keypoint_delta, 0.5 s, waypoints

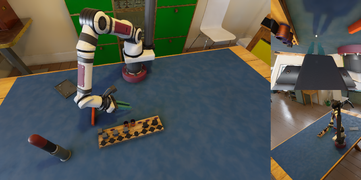R -55 565 360, 65 70 31, -42 0 91, 12. Camera 614, -2 77 64, 100 3 0

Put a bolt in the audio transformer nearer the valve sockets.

R467549484538439520537439519
